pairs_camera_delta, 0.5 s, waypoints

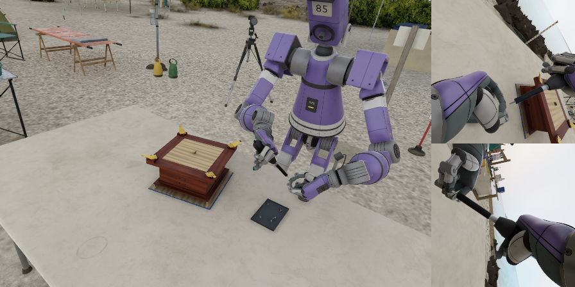R 137 85 948, -54 81 -21, 51 12 -85, 0, tips 12 50 118, 20 32 117, 7 41 73, -10 38 70. L 267 135 1027, -66 -15 73, 56 -76 34, 0, tips 18 -40 106, 20 -50 108, 7 -44 68, -10 -41 60. Base. Camera 763, 7 -87 -49

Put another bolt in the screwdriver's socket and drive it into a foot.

R: position x=-9 y=-5 z=+2 rotation rx=+0.2 ry=+0.7 rz=-0.1 thumb thumb_x=+17 thumb_y=+19 thumb_z=-12 index index_x=+2 index_y=-9 index_z=-6 middle middle_x=+0 middle_y=+0 middle_z=-3 ring ring_x=+0 ring_y=+1 ring_z=-6 | L: position x=+4 y=+0 z=-1 thumb thumb_x=+0 thumb_y=+1 thumb_z=+0 index index_x=+0 index_y=-1 index_z=-1 middle middle_x=+0 middle_y=+1 middle_z=+1 ring ring_x=+0 ring_y=+0 ring_z=+2 | base forward=+0 left=+0 turn_left=+0.0
